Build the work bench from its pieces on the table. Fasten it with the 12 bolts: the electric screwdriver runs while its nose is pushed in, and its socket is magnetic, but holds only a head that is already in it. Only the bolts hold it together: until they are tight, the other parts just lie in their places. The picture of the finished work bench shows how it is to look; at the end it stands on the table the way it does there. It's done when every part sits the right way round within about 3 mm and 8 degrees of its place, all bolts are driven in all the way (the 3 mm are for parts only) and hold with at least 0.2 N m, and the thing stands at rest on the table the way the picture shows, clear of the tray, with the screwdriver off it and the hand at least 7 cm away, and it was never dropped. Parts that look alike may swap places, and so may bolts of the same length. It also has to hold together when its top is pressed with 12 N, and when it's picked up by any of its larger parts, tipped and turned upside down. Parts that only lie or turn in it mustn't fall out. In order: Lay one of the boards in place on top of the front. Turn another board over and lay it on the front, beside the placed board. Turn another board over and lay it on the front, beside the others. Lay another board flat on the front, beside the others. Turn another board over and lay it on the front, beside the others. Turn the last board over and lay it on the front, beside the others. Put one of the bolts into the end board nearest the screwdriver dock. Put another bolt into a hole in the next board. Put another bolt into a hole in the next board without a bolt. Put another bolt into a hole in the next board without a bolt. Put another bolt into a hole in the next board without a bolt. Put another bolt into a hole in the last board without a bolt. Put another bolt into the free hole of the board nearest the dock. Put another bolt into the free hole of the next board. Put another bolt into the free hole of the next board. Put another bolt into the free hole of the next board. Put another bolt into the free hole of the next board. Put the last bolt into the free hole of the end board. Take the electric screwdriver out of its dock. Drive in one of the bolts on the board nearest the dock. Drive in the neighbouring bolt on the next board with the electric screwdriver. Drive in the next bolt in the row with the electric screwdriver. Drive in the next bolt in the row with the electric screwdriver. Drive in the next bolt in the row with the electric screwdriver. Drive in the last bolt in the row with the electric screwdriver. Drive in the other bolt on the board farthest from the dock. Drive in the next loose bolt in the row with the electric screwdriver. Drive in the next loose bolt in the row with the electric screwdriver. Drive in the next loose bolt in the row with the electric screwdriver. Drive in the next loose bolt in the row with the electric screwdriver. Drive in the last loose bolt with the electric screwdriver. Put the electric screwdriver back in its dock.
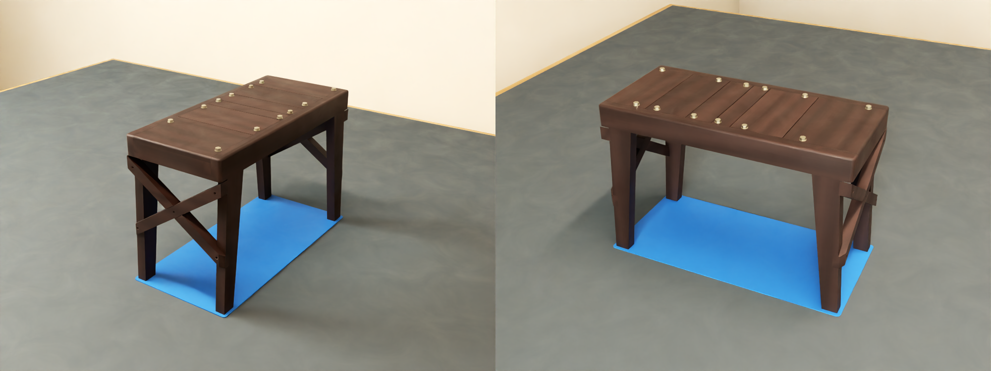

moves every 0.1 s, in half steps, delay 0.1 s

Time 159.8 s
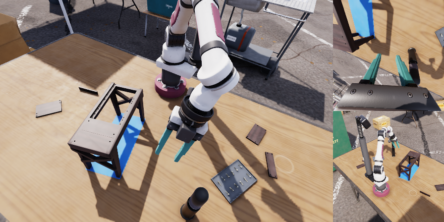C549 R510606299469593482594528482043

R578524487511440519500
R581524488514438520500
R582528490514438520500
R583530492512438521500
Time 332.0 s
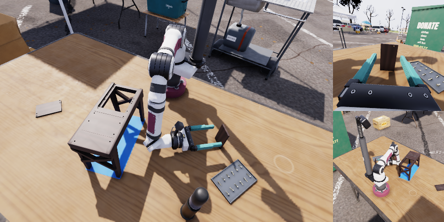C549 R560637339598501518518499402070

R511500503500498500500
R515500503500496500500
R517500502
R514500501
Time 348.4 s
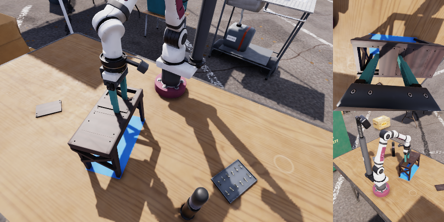C549 R469608347498600495477495403054

hold
hold
hold
hold
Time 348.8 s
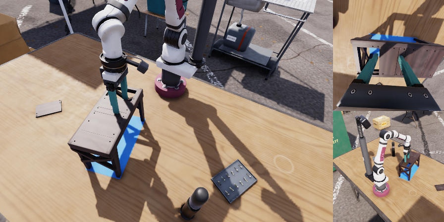C549 R469608347498600495477495403060

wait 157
R500498500
R500492500
R497480499498502501520
R490464499495508503500
R480450498489518504500
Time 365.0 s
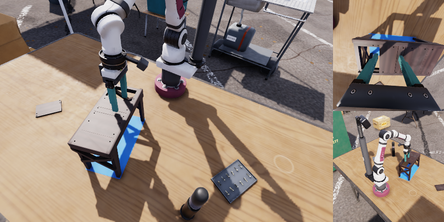C549 R468604346496600493474493404069

R462444494481532506500
R443448493474546508500
R434466497476554507500
R426488499480558502500
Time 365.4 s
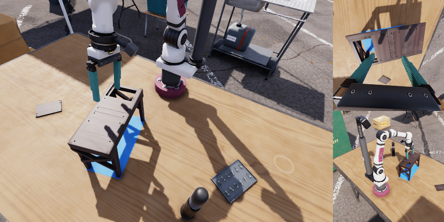C549 R457593345487597479446476419080

R416506502483562498500
R409522506484564496500
R405534511484566496500
R405542515485564495500
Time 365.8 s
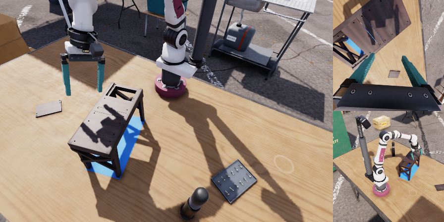C549 R441596346481595475418471451080

R410546519487560494500
R414548524487558494500
R416552530485558495500
R417556532485558495500
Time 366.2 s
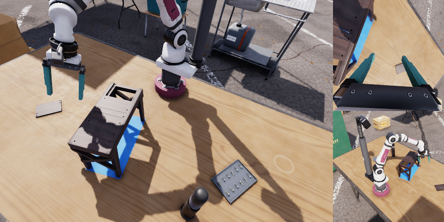C549 R421606351476594475403474496080

R422556533488556495500
R426556536488554495500
R426558540486552496500
R425560545486554496500
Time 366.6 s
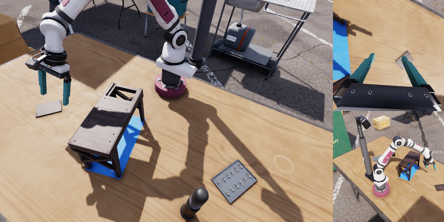C549 R404618358471593477409482538080

R424560548485554497500
R427560549486552499500
R432560550486552499500
R439558551486548499500
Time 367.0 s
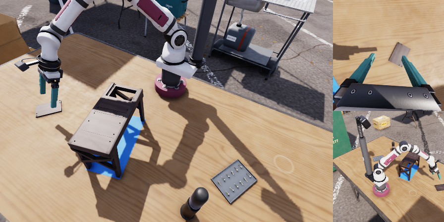C549 R386632370465591479435492575080

R446558547487544501500
R455558538489538502500
R472548523492524502500
R486538512497512502500
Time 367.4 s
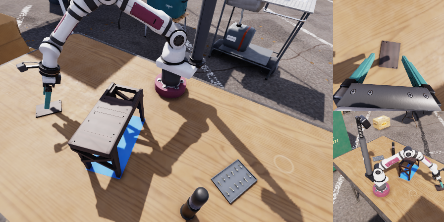C549 R377642377460590481456499590080

R496526505
R501518502
hold
hold
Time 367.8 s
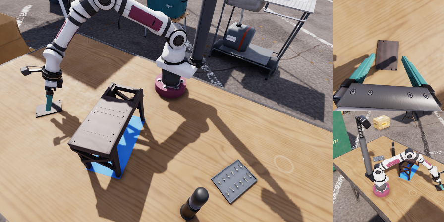C549 R376647379459589482458500591080

hold
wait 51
R499506498
R498512497
R499518498
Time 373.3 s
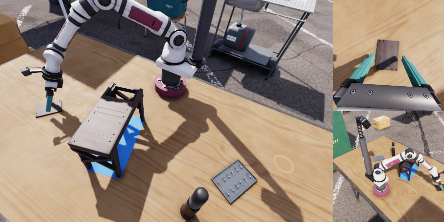C549 R376648378459589482458500591080

R499520498
R499518498
R501516497
R501510497
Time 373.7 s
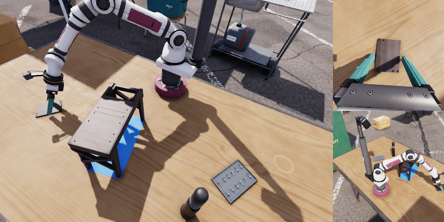C549 R376652378459589482458500591080

R499506498
hold
hold
R500500500500500500460
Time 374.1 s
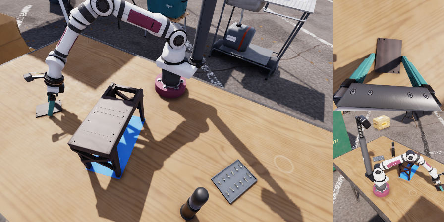C549 R376654378459589482458500591080

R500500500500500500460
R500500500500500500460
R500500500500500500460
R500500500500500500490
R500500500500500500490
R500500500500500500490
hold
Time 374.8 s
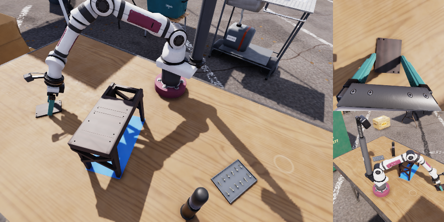C549 R376654378459589482458500591073

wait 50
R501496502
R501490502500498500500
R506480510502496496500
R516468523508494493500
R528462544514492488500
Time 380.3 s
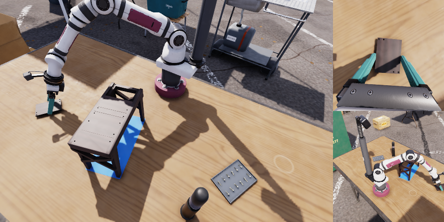C549 R377650379461590482456499590073

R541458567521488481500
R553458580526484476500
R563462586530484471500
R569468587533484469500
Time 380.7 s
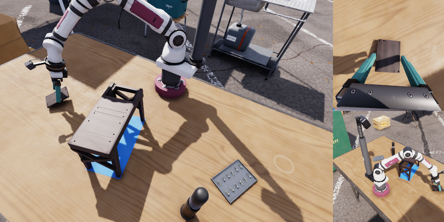C549 R386641394475596493447492584070

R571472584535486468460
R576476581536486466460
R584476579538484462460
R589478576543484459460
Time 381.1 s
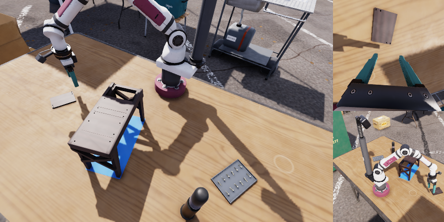C549 R400636409494599512437487576059

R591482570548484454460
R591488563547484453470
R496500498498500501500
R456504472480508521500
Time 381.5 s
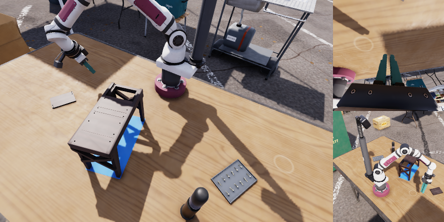C549 R420633424519588543423487563000

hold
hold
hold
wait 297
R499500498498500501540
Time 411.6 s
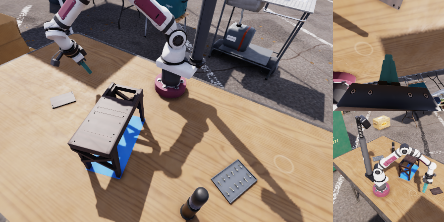C549 R414633421513593534427486566000

R495498496488502502540
R491498492475506505540
R480498486458510508540
R471500477447512512540
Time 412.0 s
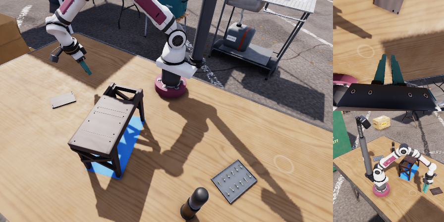C549 R413633419511597521429493570021

R465502472444512518540
R461504467444512523538
R460506466449512527500
R460508466457514529500
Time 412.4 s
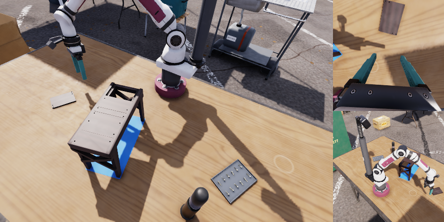C549 R405633413497598481435513575078

R459510464466514529500
R460514463475514528500
R462516462484514528500
R462516462493514527500
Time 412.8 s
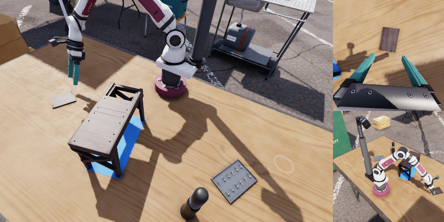C549 R395636404472587460440516579080

R463516459501512525500
R468520461506510522500
R473524465508508518500
R477526472510508513500
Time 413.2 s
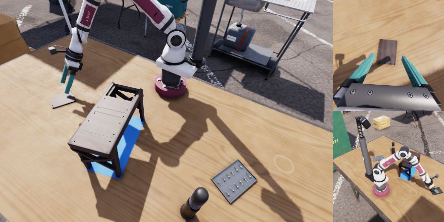C549 R388641396456583466445505583080

R486530483507504508500
R494530490505502504500
R497522495
R499514498
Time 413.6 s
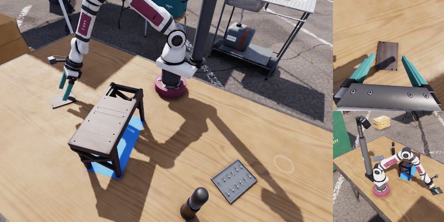C549 R386647394452583471447499585080

hold
hold
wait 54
R500504500
R500510500498500501500
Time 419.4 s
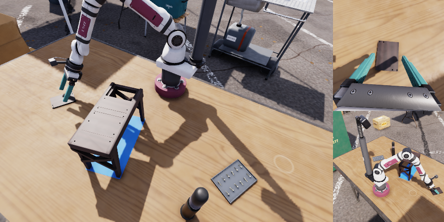C549 R386648393452583471447499585080

R499514498
R498518497
R498518497
R499514498
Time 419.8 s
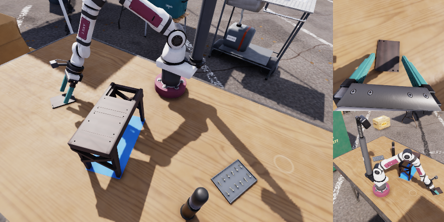C549 R386651393452582470447500585080

R499508498498498501500
R498506497
R499506498500500500500
hold
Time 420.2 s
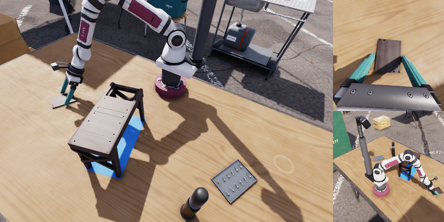C549 R386653393452582469446500584080

hold
hold
R500500500500500500492
hold
hold
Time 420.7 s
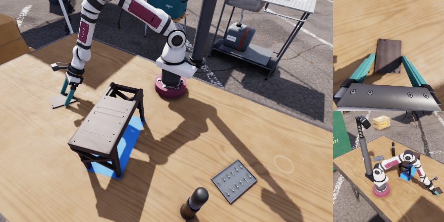C549 R386654392452582469446500584075

R500500500500500500492
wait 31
R500498500
R500492500
R504482507497498499500
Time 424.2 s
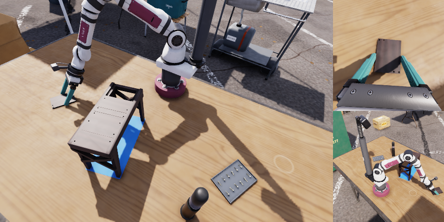C549 R386653392452582469446500584073

R514474517494496497500
R525470527489496493500
R536472542483494487500
R543476551483490482500
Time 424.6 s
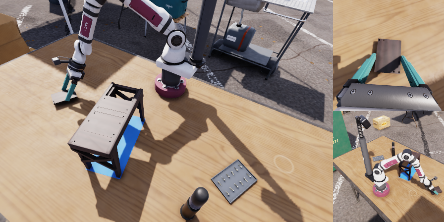C549 R389648396454581464445505583073

R549476553485488478500
R553474553491488475500
R556474553496486472500
R559474554503482468500
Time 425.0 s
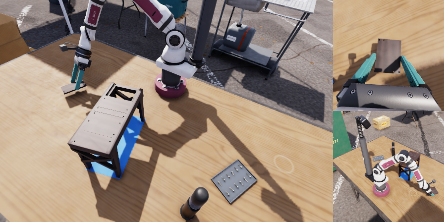C549 R400641409471583452440524576073

R562476552511480466500
R563478549521478465500
R561482546531476462500
R560484544540476461500
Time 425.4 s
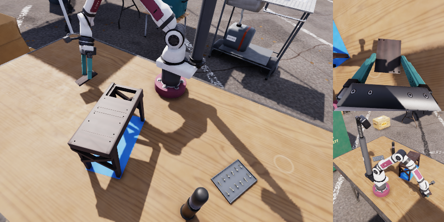C549 R414636419499591458436532570073

R561488541547474461500
R558490536554474465500
R555492531557474467500
R550494527558474469500
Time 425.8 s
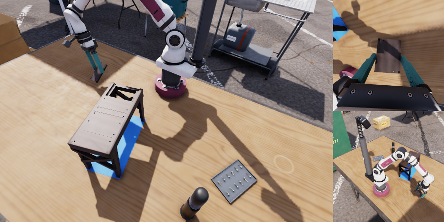C549 R425634427526596489432526568073

R547496522559472473500
R542500517560470477500
R537506513560470480500
R531512510555470483500
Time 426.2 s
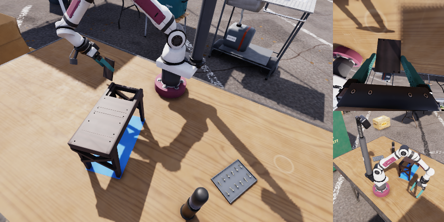C549 R436633432542580542421510560073

R524516509545472486500
R517520506533478490500
R510522501518488495500
R503520501506496499500
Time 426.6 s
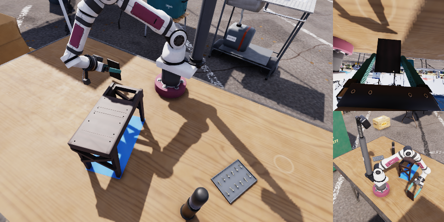C549 R441637434538559572411501546073

R500514500
R499508498500500500500
R499504498
hold
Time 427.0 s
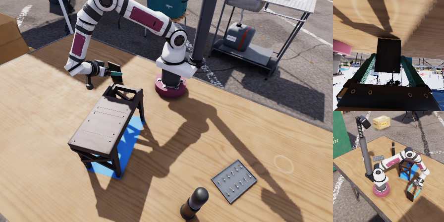C549 R441640434538557573411501546073

hold
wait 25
R499502498
R499504498502502499500
R500506500
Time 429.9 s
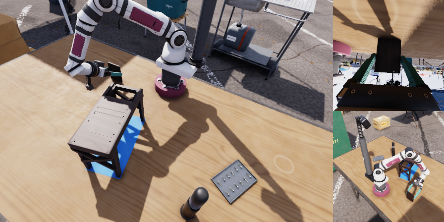C549 R441640434538557573411501546073

R501506502
R500500500
hold
hold
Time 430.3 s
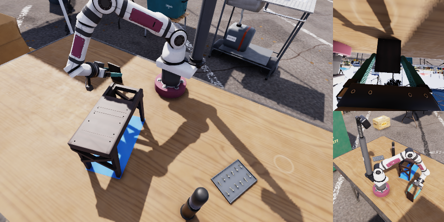C549 R441641434539557573411501546073

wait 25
R500500500500500500514
hold
hold
hold
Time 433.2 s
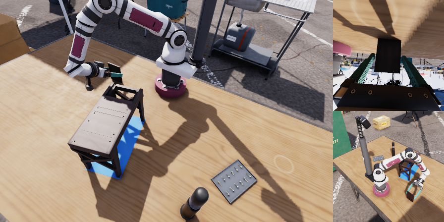C549 R441641434538557573411501546080

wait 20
R500498496
R497492490
R491486484
R487480477498500501500
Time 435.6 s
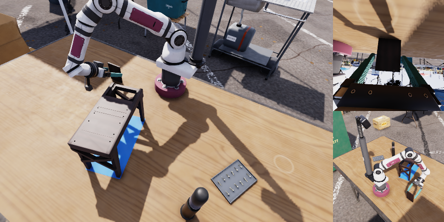C549 R440640432538557573411501546080

R486466476493502500500
R489452481485504497500
R498440492474508494500
R504430502461512492500
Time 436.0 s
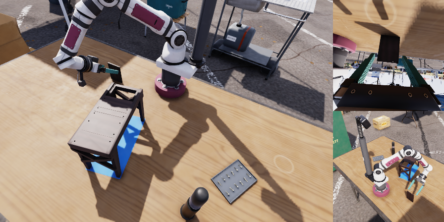C549 R438629428541565564413508548080

R506430510452512493500
R506436515447510491500
R507448517442506492500
R507456517439504494500
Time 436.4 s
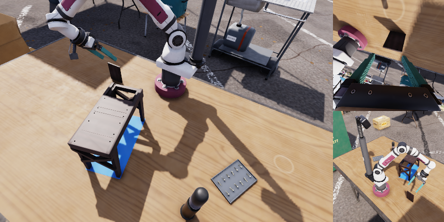C549 R439616430548580536417529547080

R508464518435502496500
R506472519434500501500
R508482518434500506500
R509488516434500510500
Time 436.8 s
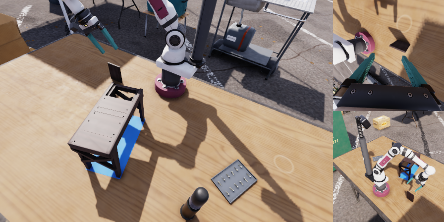C549 R441609434548587493417548528080

R509496516435500514500
R507502517438502520500
R509508516440506523500
R509514516440510528500
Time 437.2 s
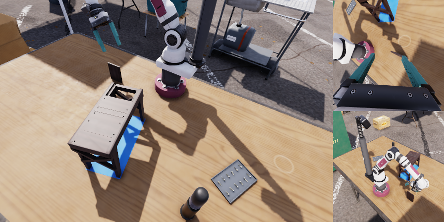C549 R443608437537579450411545506080

R509522516441514529500
R508526514446518531500
R507532512449522532500
R505536513452526530500
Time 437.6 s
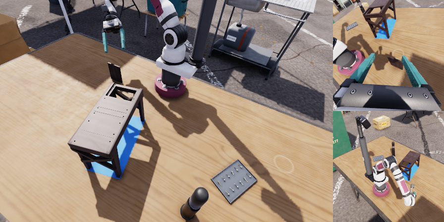C549 R445613441512555417403524502080

R506538510459530528500
R508542509464532525500
R507550508467534523500
R507560508469536522500
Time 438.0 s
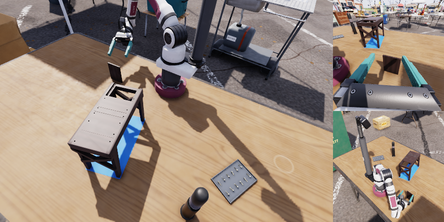C549 R446624443479521405403505523080

R505560504474534519500
R500558500480530514500
R495542491489520509500
R491522484496512505500
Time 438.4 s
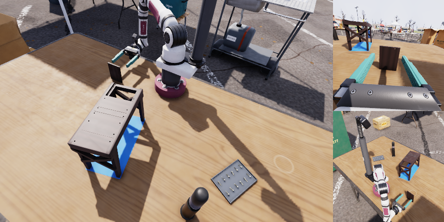C549 R446635443458502409409500542080

R491508484
R493502488
R496500493
R498500497
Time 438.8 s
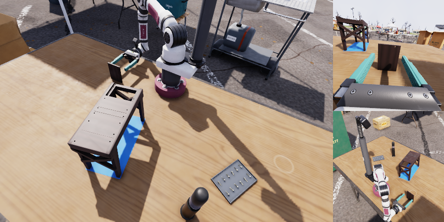C549 R445637440455501411411499545080

hold
hold
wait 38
R498500497
R498500492
